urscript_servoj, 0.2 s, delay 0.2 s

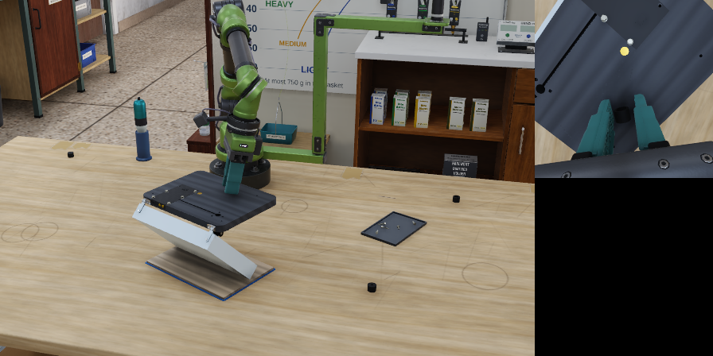R joints -9 24 16 88 -44 82 -108, 440 117 189, 9 -19 -98, -90 -43 0, 27. Camera 1824 575 840, -88 -24 -40, -26 97 -1
servoj([-0.1485, 0.4226, 0.2843, 1.5330, -0.7603, 1.4328, -1.8932])
rq_move(181)

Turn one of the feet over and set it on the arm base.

servoj([-0.0204, 0.4494, 0.3279, 1.5007, -0.5689, 1.4367, -2.0596])
